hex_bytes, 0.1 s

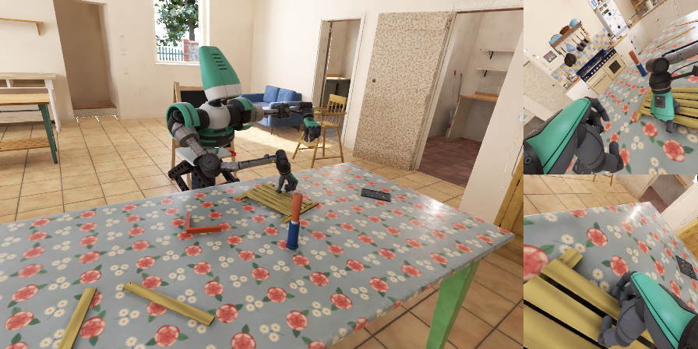R 150 654 1346, -14 98 -16, 66 21 73, 25, tips 16 19 107, 16 74 108, 7 43 72, -10 41 63, -22 39 57. L 271 416 1473, 5 96 -26, -21 27 94, 25, tips 16 -19 106, 17 -74 107, 6 -43 74, -10 -40 66, -21 -39 60. Base. Camera 1424, 2 38 92, 100 -6 0

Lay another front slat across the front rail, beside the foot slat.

7FE7F4800800800800BDA8008008008008008008008008008007F780D8077FB80D800800800800800800BE9800800800800800800800800800800800800800800800800800800
